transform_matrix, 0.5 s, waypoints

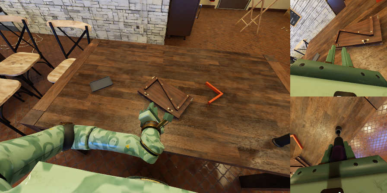R 425 -630 1026, 0 1 -100, -71 -71 0, 33. L 428 23 925, 93 4 -36, -26 -62 -74, 20. Base. Camera 130 11 1393, 60 10 -79, 16 -99 0
right matrix: 0.705 -0.709 -0.002 0.425 -0.709 -0.705 0.007 -0.630 -0.006 -0.003 -1.000 1.026; gripper: 0.033
left matrix: 0.247 -0.259 0.934 0.428 -0.786 -0.617 0.037 0.023 0.567 -0.743 -0.356 0.925; gripper: 0.020
base: 0.000 0.000 0.000

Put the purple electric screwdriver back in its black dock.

right matrix: 0.705 -0.709 -0.002 0.426 -0.709 -0.705 0.007 -0.630 -0.006 -0.003 -1.000 1.010; gripper: 0.023
left matrix: 0.245 -0.259 0.934 0.427 -0.786 -0.617 0.035 0.023 0.568 -0.743 -0.355 0.925
